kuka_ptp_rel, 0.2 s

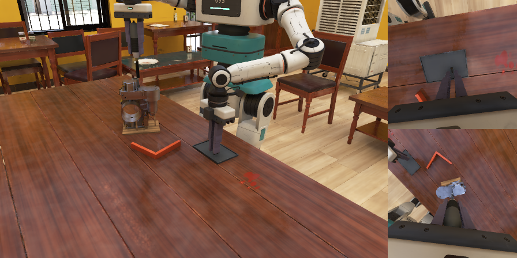R joints 101 26 -87 83 -82 98 28, 510 -115 318, 2 1 -100, 50 -87 0, 30. L joints 57 44 -74 86 -114 78 -152, 492 265 30, 3 -1 -100, 22 98 -1, 12. Torso joints 409. Base. Camera 1214 818 553, -67 -60 -44, -67 74 1

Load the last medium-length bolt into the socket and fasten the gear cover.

R: GRIP(0.0)
L: PTP_REL {A1 -0.54, A2 -0.37, A3 -0.34, A4 -0.93, A5 -0.29, A6 -0.89, A7 -0.68}
L: GRIP(11.7)
